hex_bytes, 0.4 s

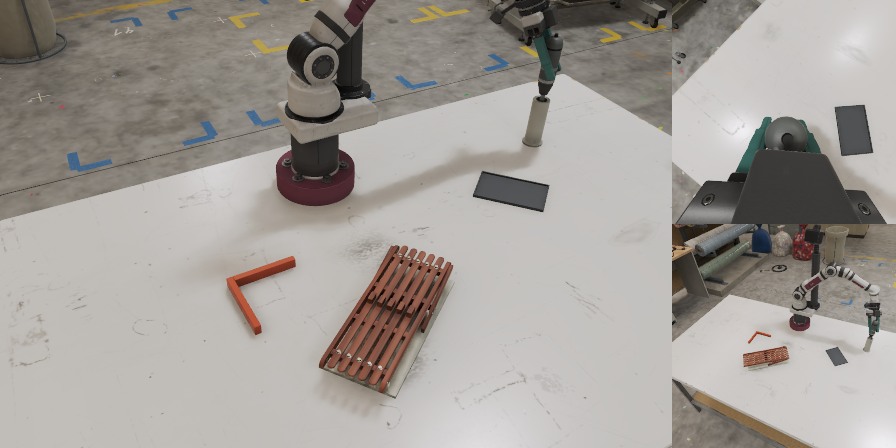R 480 638 1324, 41 88 -24, -51 0 -86, 35. Camera 827, 0 63 78, 100 0 0

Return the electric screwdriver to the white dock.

7DD7FD843800800800AEB
